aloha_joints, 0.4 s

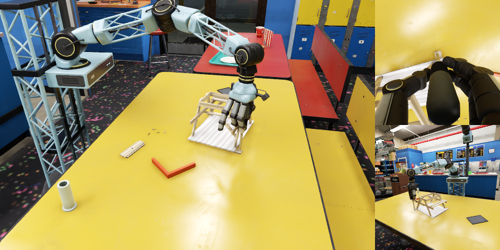R joints -7 72 -60 59 57 76 86, 896 -258 151, -2 -1 -100, -62 -79 2, 24, tips 0 -22 175, 30 18 177, 0 26 178, -30 95 176. Torso joints 507. Base. Camera 826 -1326 729, -12 86 -49, 99 14 -1
[-0.128, 1.261, -1.051, 1.021, 0.994, 1.328, 1.500, 0.16, 0.000, -0.022, 0.175, 0.030, 0.018, 0.177, 0.000, 0.026, 0.178, -0.030, 0.095, 0.176, 0.507, 0.000, 0.000, 0.000]

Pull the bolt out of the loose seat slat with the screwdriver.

[-0.122, 1.225, -0.992, 1.057, 0.942, 1.269, 0.943, 0.06, 0.000, 0.002, 0.166, 0.030, 0.000, 0.170, 0.000, 0.003, 0.169, -0.030, 0.095, 0.176, 0.509, 0.000, 0.000, 0.000]
